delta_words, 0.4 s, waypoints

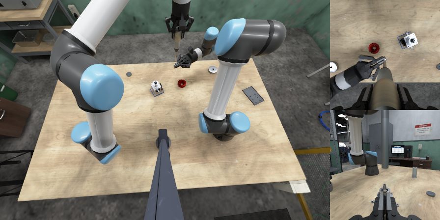R 86 655 612, -85 4 -52, -52 1 85, 2. L 67 427 602, 0 100 0, -100 0 -6, 37. Camera 839, 0 92 38, 100 0 0

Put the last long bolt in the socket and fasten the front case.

R right 0 close 2 L left 2 down 36 near 1 close 10
